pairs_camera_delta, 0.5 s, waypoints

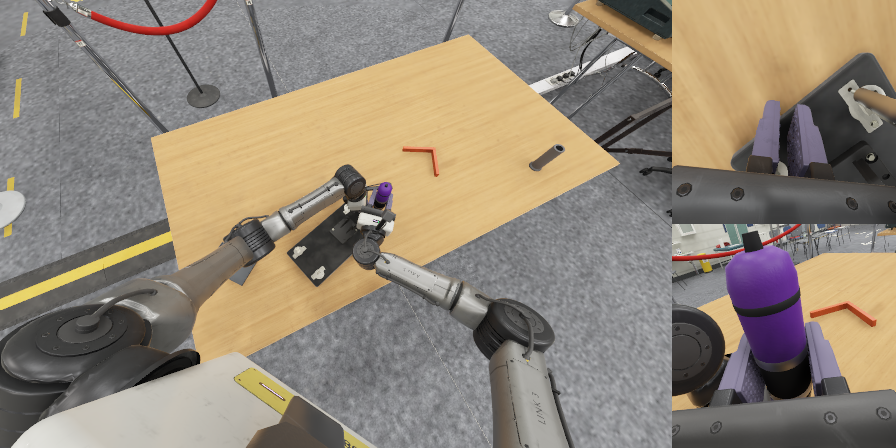R 132 -76 649, 28 -90 32, 96 26 -11, 36. L 99 -60 809, 34 39 86, -11 92 -38, 11. Base. Head 29 68. Camera 1516, 0 -38 -92

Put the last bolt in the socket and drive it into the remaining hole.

R: position x=+1 y=+3 z=+5 grip=-36 | L: position x=+1 y=+3 z=+4 rotation rx=+0.0 ry=+0.4 rz=+0.0 grip=-1 | base forward=+0 left=+0 turn_left=+0.0
